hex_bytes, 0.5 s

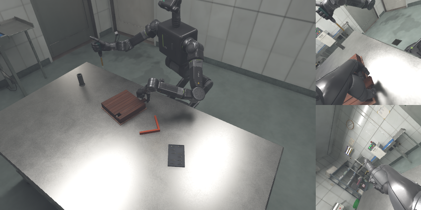R -472 740 1403, -62 -4 -78, -78 -6 62, 0, tips 65 95 79, 22 46 71, 5 39 67, -12 37 65, -29 44 70. L -89 1011 1153, 0 100 0, 69 0 -72, 28, tips 15 -17 125, 15 -76 126, 6 -44 74, -10 -40 66, -21 -39 59. Base. Camera 1059, 0 68 73, 100 -1 0

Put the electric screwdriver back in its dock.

800800800800800800FFF8008008008008008008008008008008008008008008007ED8016D67FF8027F2D117FF79380080086D800800800800800800800800800800800800800
